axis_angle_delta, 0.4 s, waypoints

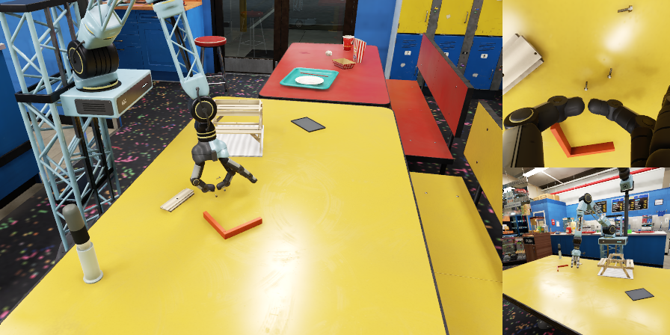R 554 -271 35, 13 -12 -98, 87 49 6, 4, tips 0 -15 158, 30 122 159, 0 13 160, -30 124 157. Base. Camera 826 -1326 729, -12 86 -49, 99 14 -1

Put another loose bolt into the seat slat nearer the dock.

position: -0.1 0.4 -3.1; rotation: 0.02 0.01 -1.00 4.6; gripper: 0.3; thumb: 0.0 0.0 0.0; index: 0.0 0.4 -0.4; middle: 0.0 -0.1 0.0; ring: 0.0 0.0 0.0
base: 0.0 0.0 0.0
